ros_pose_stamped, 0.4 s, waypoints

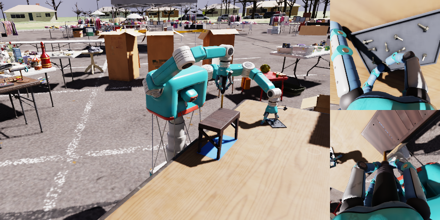R 366 15 322, 1 -1 -100, -98 -17 -1, 27, tips 0 -20 122, 20 0 123, 0 20 122, -20 0 122. L 516 434 1, 1 0 -100, 98 -21 1, 9, tips 0 11 110, 96 0 109, 0 -11 110, -93 0 111. Base. Camera 1070 -1144 722, -67 64 -38, 70 71 -2
right_pose: {position: {x: 0.3661, y: 0.0151, z: 0.3216}, orientation: {x: -0.766, y: 0.642, z: -0.005, w: 0.001}}
right_gripper: {position: 0.0274}
right_thumb: {thumb_x: 0.0000, thumb_y: -0.0204, thumb_z: 0.1224}
right_index: {index_x: 0.0202, index_y: 0.0000, index_z: 0.1228}
right_middle: {middle_x: 0.0000, middle_y: 0.0204, middle_z: 0.1223}
right_ring: {ring_x: -0.0196, ring_y: 0.0000, ring_z: 0.1222}
left_pose: {position: {x: 0.5160, y: 0.4339, z: 0.0012}, orientation: {x: 0.779, y: 0.627, z: 0.003, w: 0.003}}
left_gripper: {position: 0.0091}
left_thumb: {thumb_x: 0.0000, thumb_y: 0.0114, thumb_z: 0.1103}
left_index: {index_x: 0.0960, index_y: 0.0000, index_z: 0.1088}
left_middle: {middle_x: 0.0000, middle_y: -0.0111, middle_z: 0.1102}
left_ring: {ring_x: -0.0931, ring_y: 0.0000, ring_z: 0.1113}
base: {forward: 0.0000, left: 0.0000, turn_left: 0.000}

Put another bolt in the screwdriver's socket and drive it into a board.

right_pose: {position: {x: 0.3666, y: 0.0153, z: 0.3156}, orientation: {x: -0.767, y: 0.642, z: -0.003, w: -0.004}}
right_gripper: {position: 0.0125}
right_thumb: {thumb_x: 0.0010, thumb_y: 0.0026, thumb_z: 0.1094}
right_index: {index_x: -0.0123, index_y: -0.0040, index_z: 0.1018}
right_middle: {middle_x: 0.0070, middle_y: -0.0105, middle_z: 0.1015}
right_ring: {ring_x: 0.0064, ring_y: -0.0040, ring_z: 0.1064}
left_pose: {position: {x: 0.5155, y: 0.4341, z: -0.0034}, orientation: {x: 0.779, y: 0.627, z: 0.000, w: 0.001}}
left_gripper: {position: 0.0100}
left_thumb: {thumb_x: 0.0000, thumb_y: 0.0104, thumb_z: 0.1124}
left_index: {index_x: 0.0961, index_y: 0.0000, index_z: 0.1087}
left_middle: {middle_x: 0.0000, middle_y: -0.0096, middle_z: 0.1123}
left_ring: {ring_x: -0.0962, ring_y: 0.0000, ring_z: 0.1081}
